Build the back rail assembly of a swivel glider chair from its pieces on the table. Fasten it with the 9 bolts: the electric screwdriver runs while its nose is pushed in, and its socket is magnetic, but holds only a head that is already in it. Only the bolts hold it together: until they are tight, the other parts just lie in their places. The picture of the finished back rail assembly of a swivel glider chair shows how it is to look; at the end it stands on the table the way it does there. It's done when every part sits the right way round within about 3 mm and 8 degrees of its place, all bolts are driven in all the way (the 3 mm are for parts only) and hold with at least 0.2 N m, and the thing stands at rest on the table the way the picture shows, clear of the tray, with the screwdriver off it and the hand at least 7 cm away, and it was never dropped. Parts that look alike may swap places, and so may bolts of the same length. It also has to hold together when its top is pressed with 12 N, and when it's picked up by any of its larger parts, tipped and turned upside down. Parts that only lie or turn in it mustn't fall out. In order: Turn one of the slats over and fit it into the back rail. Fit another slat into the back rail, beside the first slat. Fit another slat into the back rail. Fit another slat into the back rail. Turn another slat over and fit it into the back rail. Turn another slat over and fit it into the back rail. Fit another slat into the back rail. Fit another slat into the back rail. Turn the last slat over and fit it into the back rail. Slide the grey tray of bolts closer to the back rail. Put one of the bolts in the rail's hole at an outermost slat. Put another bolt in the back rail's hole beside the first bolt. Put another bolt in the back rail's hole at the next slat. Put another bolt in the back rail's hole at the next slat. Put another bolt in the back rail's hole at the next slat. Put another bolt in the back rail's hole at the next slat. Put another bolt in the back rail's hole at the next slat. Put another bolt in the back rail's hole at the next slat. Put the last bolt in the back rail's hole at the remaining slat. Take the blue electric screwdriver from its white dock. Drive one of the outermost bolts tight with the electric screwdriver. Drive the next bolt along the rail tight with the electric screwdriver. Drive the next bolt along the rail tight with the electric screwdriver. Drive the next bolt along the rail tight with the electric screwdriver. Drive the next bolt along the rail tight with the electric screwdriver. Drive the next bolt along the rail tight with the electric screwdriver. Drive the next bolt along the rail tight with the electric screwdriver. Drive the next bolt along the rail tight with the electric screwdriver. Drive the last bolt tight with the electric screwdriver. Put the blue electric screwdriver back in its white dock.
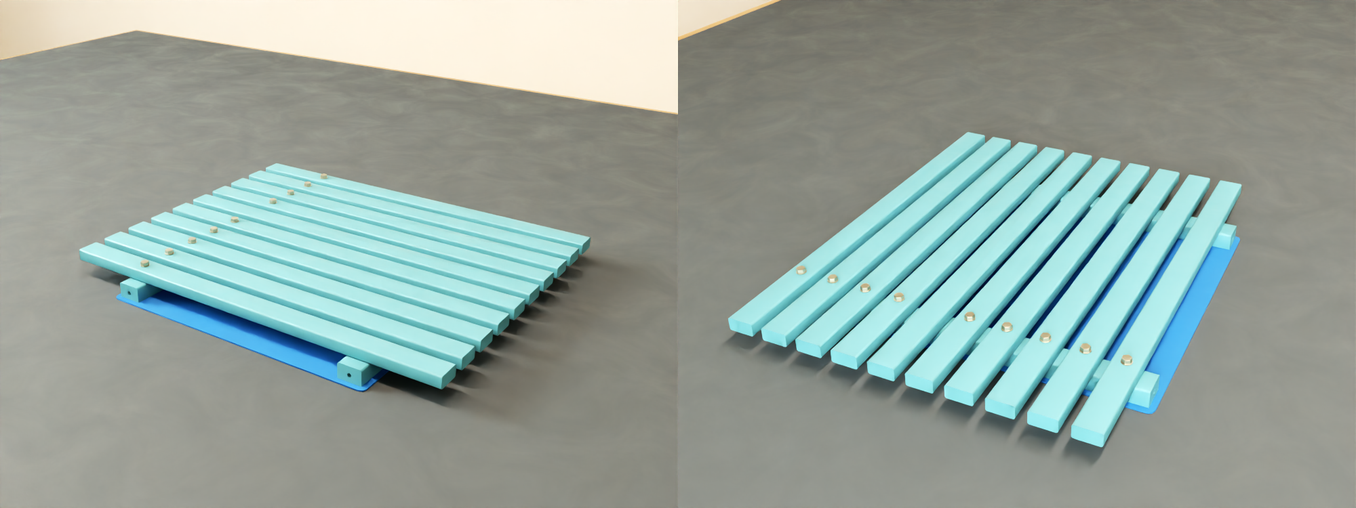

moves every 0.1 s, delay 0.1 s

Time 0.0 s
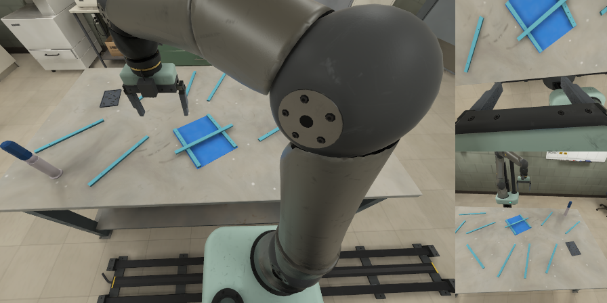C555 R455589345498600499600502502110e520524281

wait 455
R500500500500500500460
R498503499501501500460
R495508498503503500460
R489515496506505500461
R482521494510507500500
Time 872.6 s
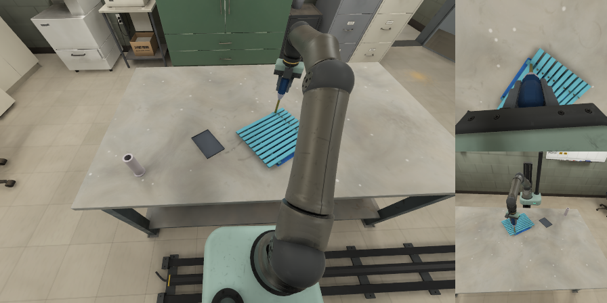C555 R562631429498600500596502472033e554562339

hold
hold
hold
hold
R500503500
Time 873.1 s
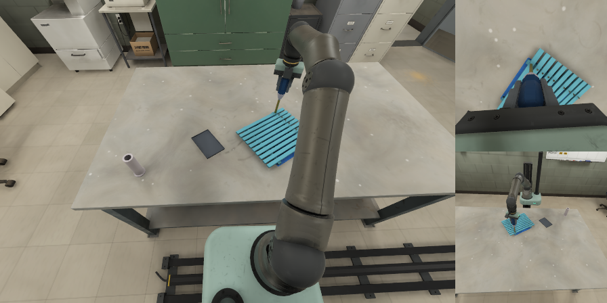C555 R562631429498600500596502472033e554562339

R500499500
R500496500
R500494500
R500493500
hold
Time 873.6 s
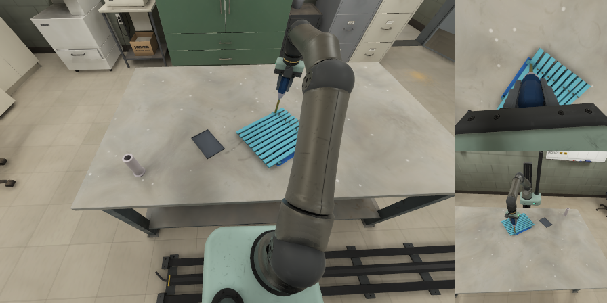C555 R562630429498600500596502472033e554562338

hold
hold
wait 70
R500496499
R501492497
R505493492
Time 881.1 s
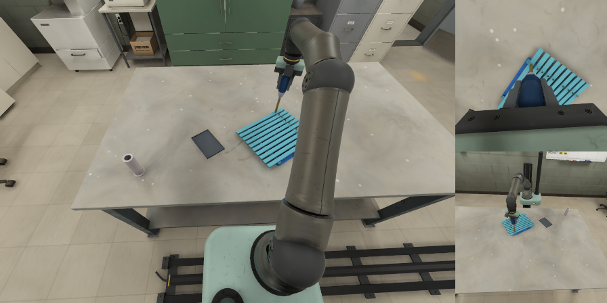C555 R562628429498600500596502472033e553562338

R509497487
R509500487
R506501491
R503501496
hold
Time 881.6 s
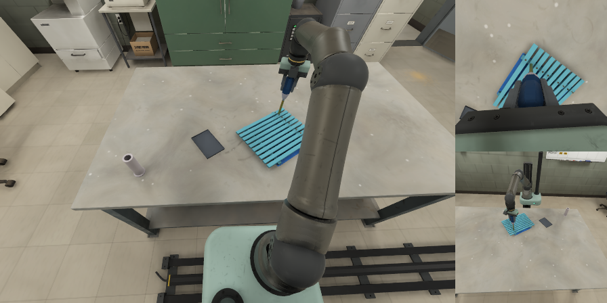C555 R565627424498600500596502472033e555556334

hold
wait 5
R500501500
R500503500
R500503500
R499502501
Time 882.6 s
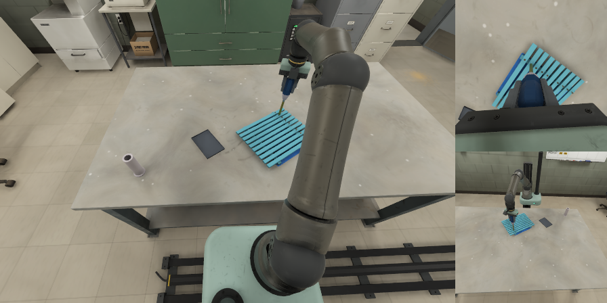C555 R566628423498600500596502472033e555556334

R499503501
R499503501
R499503501
hold
R500503501
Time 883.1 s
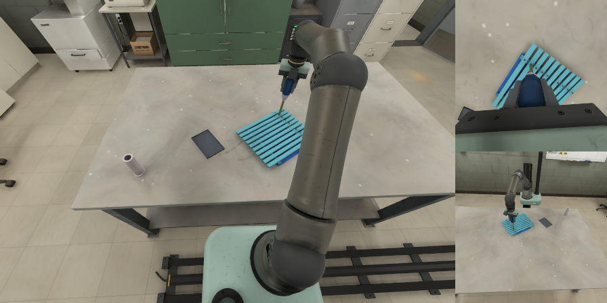C555 R566629424498600500596501472033e555557334

hold
hold
R499503501
hold
hold
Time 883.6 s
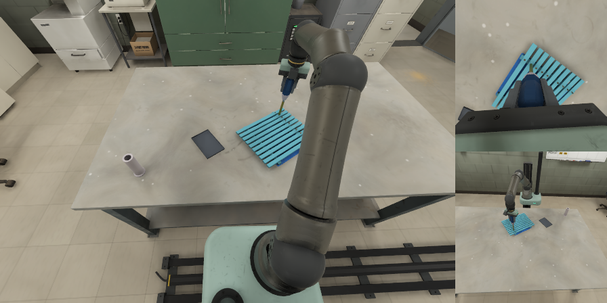C555 R566629424498600500596502472033e555557335

R500504501
R500503500
hold
hold
hold
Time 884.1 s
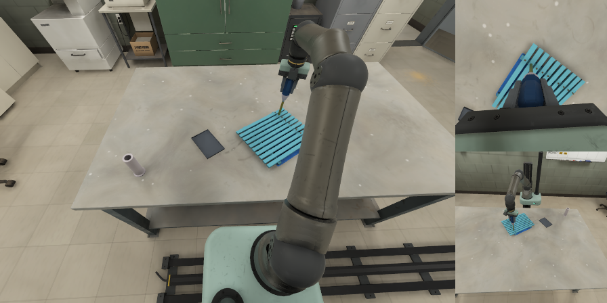C555 R566629424498600500596502472033e555557334

hold
hold
hold
hold
hold
hold
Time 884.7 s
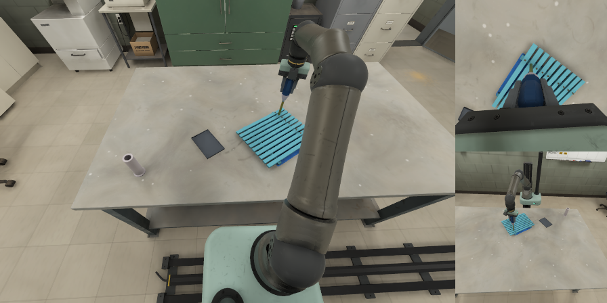C555 R566629424498600500596502472033e555557334

hold
hold
hold
hold
hold
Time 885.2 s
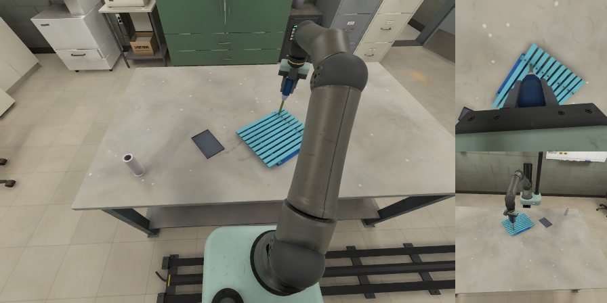C555 R566629424498600500596502472033e555557334

hold
hold
hold
hold
hold
hold
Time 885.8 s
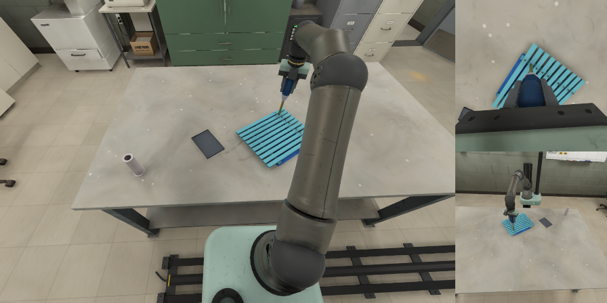C555 R566629424498600500596502472033e555557334

hold
hold
hold
hold
hold
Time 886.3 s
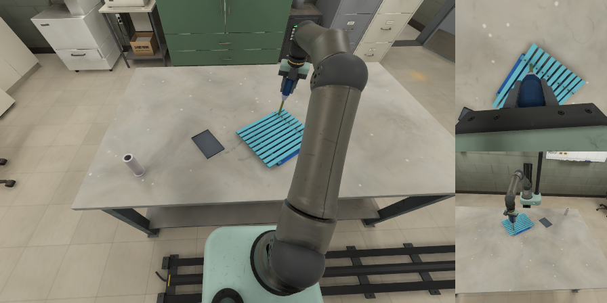C555 R566629424498600500596502472033e555557334

hold
hold
hold
hold
hold
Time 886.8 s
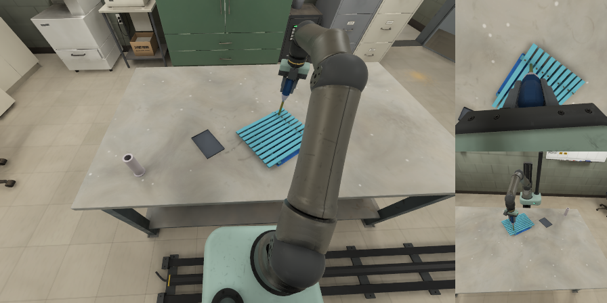C555 R566629424498600500596502472033e555557334

hold
hold
hold
hold
hold
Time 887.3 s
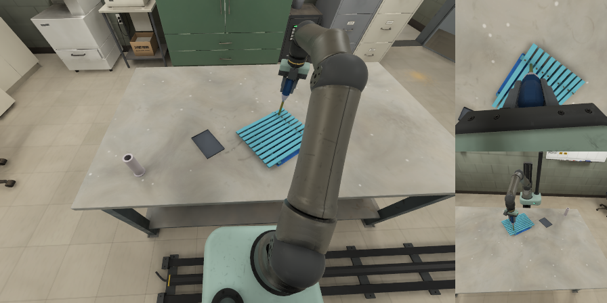C555 R566629424498600500596502472033e555557334

R500504500
R500505500
R500505500
R500506500
hold
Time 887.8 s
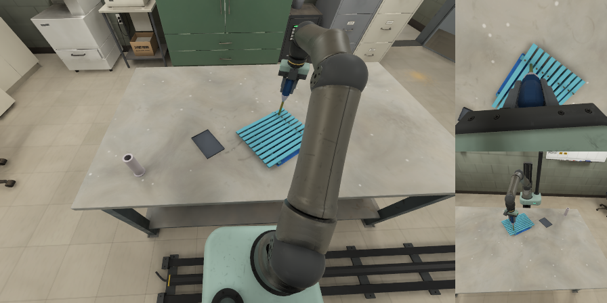C555 R566629424498600500596502472033e555557334

hold
hold
hold
R500505500
hold
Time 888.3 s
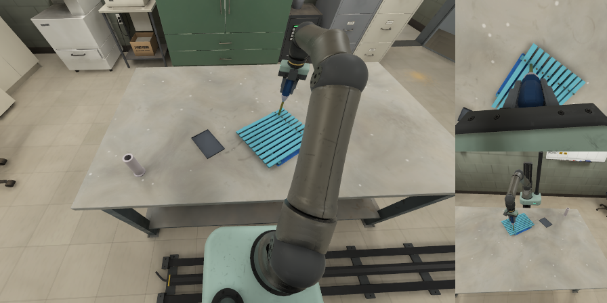C555 R566630424498600500596502472033e555557334

hold
hold
R499506500
R499505500
hold
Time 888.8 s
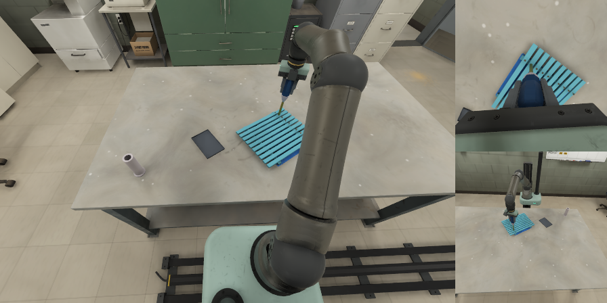C555 R566630424498600500596502472033e555557334

hold
hold
R500505500
hold
hold
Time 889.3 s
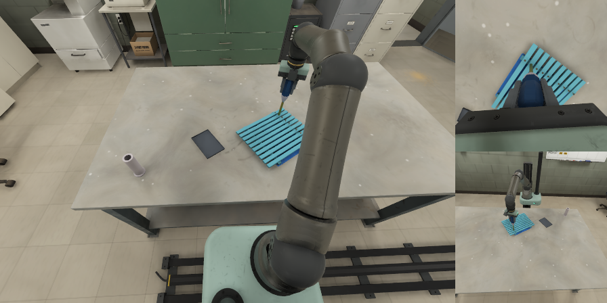C555 R565630424498600500596502472033e555557334

hold
hold
hold
R500505500
hold
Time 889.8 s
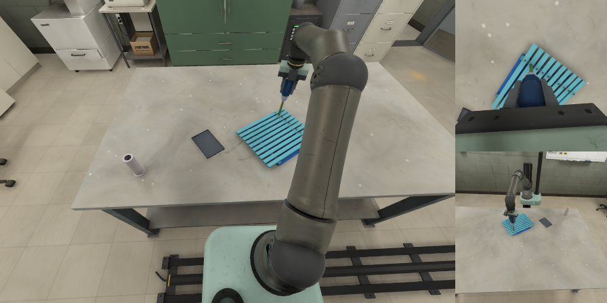C555 R566630424498600500596502472033e555557334

hold
hold
R500505500
hold
R500505500
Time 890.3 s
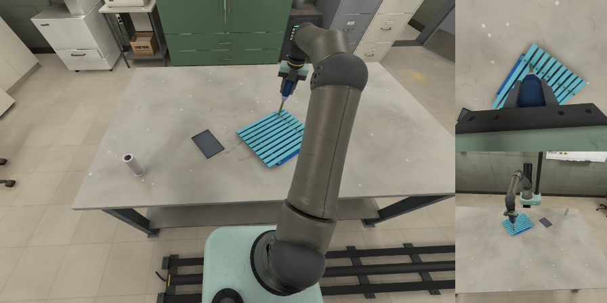C555 R566630424498600500596502472033e555557334

R500505500
hold
R500505500
R500506500
hold
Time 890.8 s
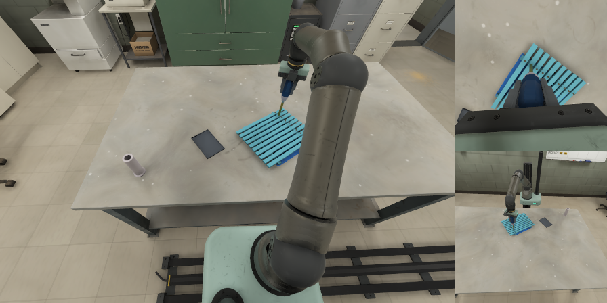C555 R566631424498600500596502472033e555557335

hold
hold
hold
hold
hold
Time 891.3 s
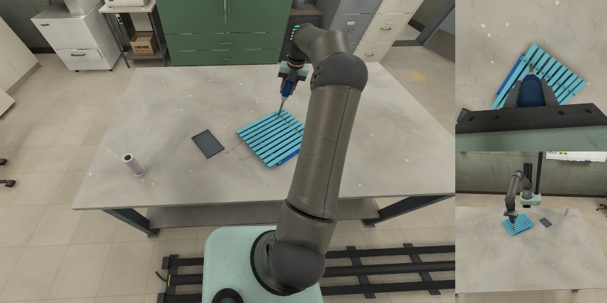C555 R566631424498600500596502472033e555557335

R500505500
hold
hold
R500505500
hold
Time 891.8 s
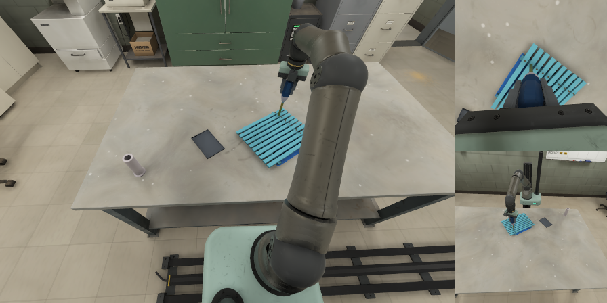C555 R566631424498600500596502472033e555557335

hold
hold
hold
hold
hold
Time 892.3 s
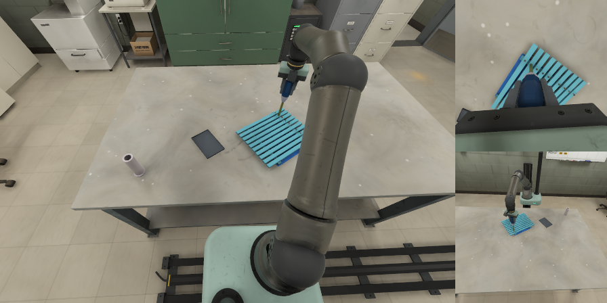C555 R566631424498600500596502473033e555557335

hold
hold
hold
hold
hold
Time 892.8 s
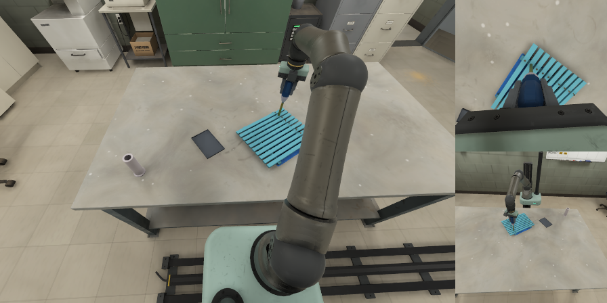C555 R566631424498600500596502472033e555557335

hold
hold
hold
R500501500
R500497500
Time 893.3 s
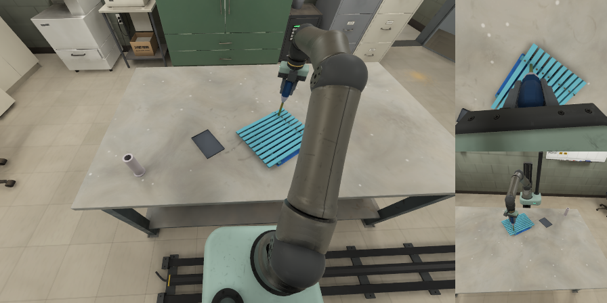C555 R566631424498600500596502472033e555557335

R500496500
R500494500
hold
hold
hold
